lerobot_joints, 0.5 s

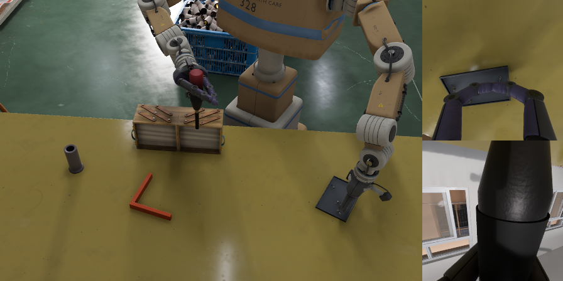R joints 74 10 -82 73 4 -11 -18, 614 102 1118, 64 77 0, -77 64 1, 0, tips 0 24 142, 0 31 157. L joints 84 44 -114 44 -65 22 -92, 439 498 793, -1 -9 -100, 99 -12 0, 0, tips 0 7 130, 0 -7 130. Torso joints 496. Base. Camera 1282 576 1781, -60 -39 -70, -56 83 1
{"right_j1.pos": 74.0, "right_j2.pos": 9.9, "right_j3.pos": -81.9, "right_j4.pos": 72.6, "right_j5.pos": 4.2, "right_j6.pos": -10.7, "right_j7.pos": -17.9, "right_grip.pos": 0, "right_thumb_x.pos": 0.0, "right_thumb_y.pos": 24.3, "right_thumb_z.pos": 142.4, "right_index_x.pos": 0.0, "right_index_y.pos": 30.9, "right_index_z.pos": 157.5, "left_j1.pos": 84.3, "left_j2.pos": 43.5, "left_j3.pos": -114.4, "left_j4.pos": 43.9, "left_j5.pos": -65.0, "left_j6.pos": 21.8, "left_j7.pos": -91.6, "left_grip.pos": 0, "left_thumb_x.pos": 0.0, "left_thumb_y.pos": 6.9, "left_thumb_z.pos": 129.6, "left_index_x.pos": 0.0, "left_index_y.pos": -6.8, "left_index_z.pos": 130.3, "t1.pos": 495.7, "forward.pos": 0.0, "left.pos": 0.0, "turn_left.pos": 0.0}

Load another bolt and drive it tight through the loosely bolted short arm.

{"right_j1.pos": 74.3, "right_j2.pos": 10.0, "right_j3.pos": -81.8, "right_j4.pos": 72.8, "right_j5.pos": 3.6, "right_j6.pos": -11.0, "right_j7.pos": -17.6, "right_grip.pos": 0, "right_thumb_x.pos": 11.0, "right_thumb_y.pos": 57.3, "right_thumb_z.pos": 108.4, "right_index_x.pos": -10.0, "right_index_y.pos": -31.2, "right_index_z.pos": 134.5, "left_j1.pos": 82.9, "left_j2.pos": 49.7, "left_j3.pos": -99.7, "left_j4.pos": 54.7, "left_j5.pos": -66.8, "left_j6.pos": 21.0, "left_j7.pos": -72.0, "left_grip.pos": 0, "left_thumb_x.pos": 0.0, "left_thumb_y.pos": 6.0, "left_thumb_z.pos": 128.7, "left_index_x.pos": 0.0, "left_index_y.pos": -4.2, "left_index_z.pos": 129.1, "t1.pos": 495.8, "forward.pos": 0.0, "left.pos": 0.0, "turn_left.pos": 0.0}
